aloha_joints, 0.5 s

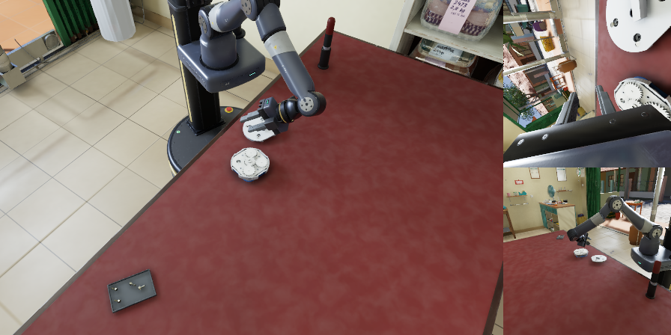R joints 1 60 58 -39 105 -132, 512 -147 128, -59 -60 -54, 37 39 -84, 36. Torso joints 430. Base. Camera 1224 -599 966, -52 34 -78, 55 84 0
[0.024, 1.048, 1.011, -0.688, 1.832, -2.308, 0.33, 0.430, 0.000, 0.000, 0.000]

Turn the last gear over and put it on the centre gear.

[0.046, 0.822, 1.298, -0.405, 1.465, -2.277, 0.31, 0.430, 0.000, 0.000, 0.000]
